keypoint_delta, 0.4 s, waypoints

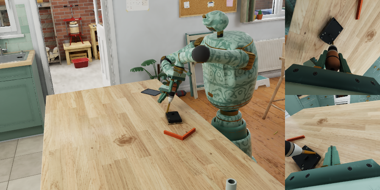R 73 722 1714, -60 49 -64, -73 0 68, 2. L 155 630 1659, -31 94 -16, -79 -35 -50, 34. Base. Camera 1566, -2 37 93, 100 6 0

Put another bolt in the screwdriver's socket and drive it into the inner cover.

R500500500497500503504500497 L447448478571530546519497513 B500500500
